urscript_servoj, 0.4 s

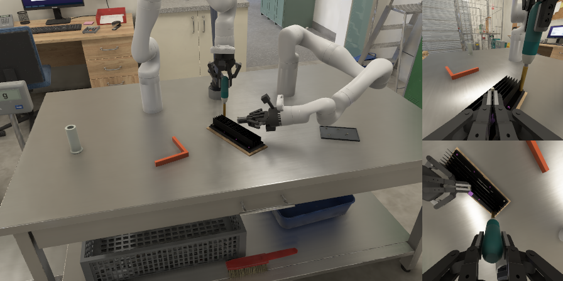R joints 50 15 -1 110 0 55 -72, 289 -41 203, 0 0 -100, -36 -93 0, 31. L joints -33 101 -75 96 16 47 98, 403 8 81, -41 -89 -21, -91 42 0, 2. Camera 1579 -364 778, -82 17 -54, 21 98 -2
servoj([0.8749, 0.2683, -0.0234, 1.9141, 0.0007, 0.9587, -1.2643]) # right
rq_move(164) # right
servoj([-0.5708, 1.7597, -1.3061, 1.6714, 0.2874, 0.8285, 1.7065]) # left
rq_move(249) # left

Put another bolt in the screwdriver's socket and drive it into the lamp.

servoj([0.8727, 0.2733, -0.0247, 1.9333, -0.0035, 0.9289, -1.2612]) # right
rq_move(255) # right
servoj([-0.5716, 1.7580, -1.3059, 1.6702, 0.2873, 0.8304, 1.7061]) # left
rq_move(255) # left
